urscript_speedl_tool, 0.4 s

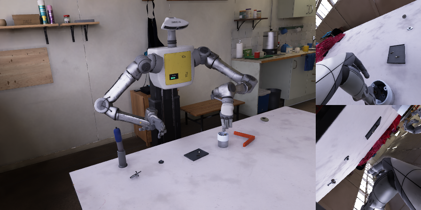R -78 539 1240, -46 1 -89, 88 10 -46, 104, tips 9 -10 133, 25 109 136, 6 112 135, -11 113 132. L 334 559 1265, -2 100 2, 23 -2 97, 13, tips 16 -28 122, 18 -68 124, 7 -47 80, -11 -43 71. Base. Camera 1427, -2 29 96, 100 7 0

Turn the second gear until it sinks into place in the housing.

speedl(in_tool([0.000, 0.000, 0.000, 0.00, 0.00, 0.00]), a=5) # right
rq_move(0) # right
set_thumb([0.000, 0.000, 0.000]) # right
set_index([0.000, 0.000, 0.000]) # right
set_middle([0.000, 0.000, 0.000]) # right
set_ring([0.000, 0.000, 0.000]) # right
speedl(in_tool([-0.015, 0.028, 0.023, 0.05, -0.03, -0.53]), a=5) # left
rq_move(255) # left
set_thumb([0.003, -0.027, -0.007]) # left
set_index([0.005, 0.030, -0.012]) # left
set_middle([0.000, 0.001, -0.004]) # left
set_ring([0.000, 0.000, -0.004]) # left
set_base([0.000, 0.000, 0.000])
